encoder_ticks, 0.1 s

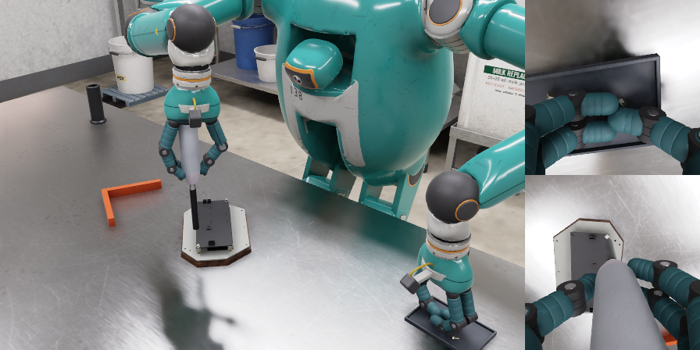R joints 91 26 -55 84 73 -105 106, 499 7 189, 6 -3 -100, 82 -57 7, 18, tips 0 -17 143, 12 20 145, -12 16 145. L joints 46 85 -57 107 -98 69 -75, 363 414 2, -9 1 -100, -33 -94 2, 0, tips 0 5 128, 12 -4 129, -12 -4 130. Torso joints 458. Base. Camera 1029 642 608, -66 -59 -47, -66 75 -1
3086,2342,1421,2998,2882,853,3259,18,0,-17,143,12,20,145,-12,16,145,2568,3019,1404,3269,928,2838,1199,0,0,5,128,12,-4,129,-12,-4,130,458,0,0,2048

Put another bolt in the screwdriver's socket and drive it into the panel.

3087,2342,1421,2998,2883,853,3259,4,0,9,129,12,-7,134,-12,-3,137,2567,3017,1404,3268,928,2838,1199,0,0,4,127,12,-3,128,-12,-2,129,458,0,0,2048
